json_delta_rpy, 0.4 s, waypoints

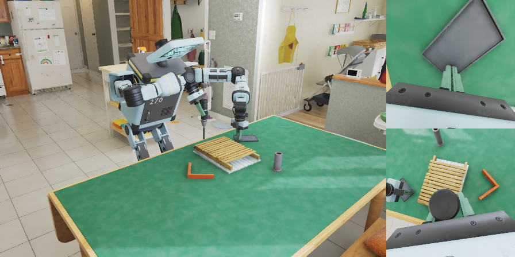R 526 3 267, 46 22 -86, 43 -90 0, 36. L 497 320 20, 1 0 -100, 100 -1 1, 2. Base. Camera 1716 -1017 804, -73 57 -37, 62 78 0

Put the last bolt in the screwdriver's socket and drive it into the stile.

{"right": {"position": {"x": -0.5, "y": -0.1, "z": 1.3}, "rotation": {"roll": 0.0, "pitch": -0.1, "yaw": 0.0}, "grip": 0.24}, "left": {"position": {"x": 5.5, "y": -19.0, "z": 43.0}, "rotation": {"roll": -3.6, "pitch": -0.3, "yaw": -8.8}, "grip": 0.00}, "base": {"forward": 0.2, "left": 0.0, "turn_left": 0.0}}
